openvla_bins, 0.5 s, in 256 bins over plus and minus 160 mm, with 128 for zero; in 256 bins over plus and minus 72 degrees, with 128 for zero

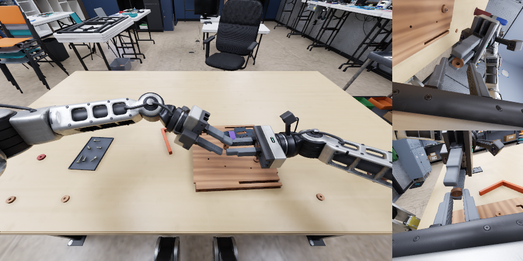R 93 47 384, -100 6 7, 0 -73 68, 19. L 71 41 374, 88 47 12, 42 -62 -66, 36. Base. Head 0 47. Camera 1215, 0 -68 -73

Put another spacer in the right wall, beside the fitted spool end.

143 136 135 128 143 114 25 92 122 120 128 123 131 84 128 128 128 128 128
